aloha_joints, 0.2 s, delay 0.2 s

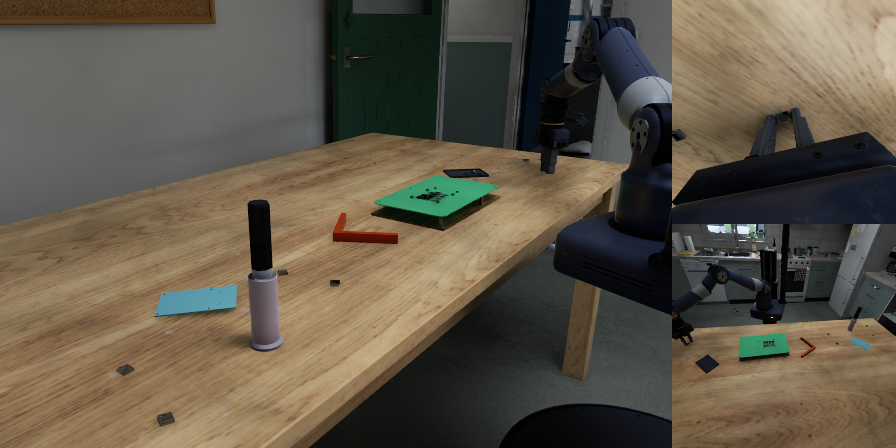R joints 36 70 40 0 71 77, 576 -374 14, -1 0 -100, -92 39 1, 25. Torso joints 430. Base. Camera -450 1063 417, 79 -53 -33, -56 -83 -1
[0.627, 1.217, 0.694, -0.003, 1.235, 1.342, 0.22, 0.430, 0.000, 0.000, 0.000]

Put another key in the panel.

[0.626, 1.220, 0.694, -0.003, 1.231, 1.342, 0.22, 0.430, 0.000, 0.000, 0.000]
